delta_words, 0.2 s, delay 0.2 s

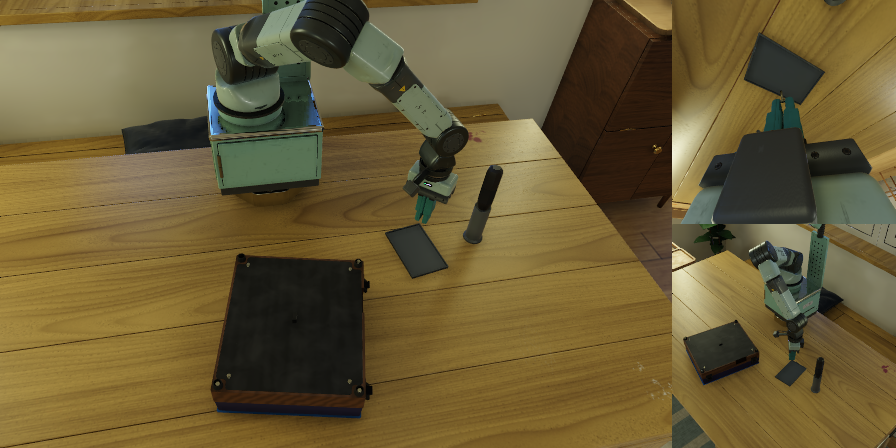R 236 847 828, -2 100 -4, 87 0 -50, 6. Camera 973, 3 73 68, 100 -5 0

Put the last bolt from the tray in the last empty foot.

R left 47 up 36 near 43 tipnear 7 cw 29 tipleft 7 close 6
